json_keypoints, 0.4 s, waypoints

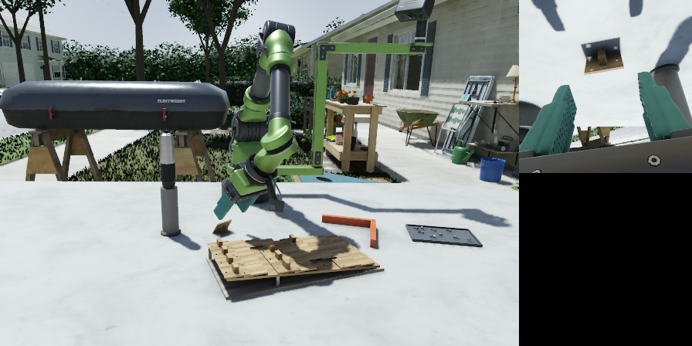R 321 -37 69, -45 -45 -77, 70 -71 0, 60. Camera 1157 4 359, -97 2 -24, 2 100 1
{"arm": {"points": [375.3, 16.8, 161.7, 292.6, -8.8, 69.5, 349.0, -65.7, 69.5]}}

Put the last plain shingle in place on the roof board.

{"arm": {"points": [361.7, 2.6, 117.2, 278.2, -22.5, 25.5, 334.0, -79.9, 25.3]}}
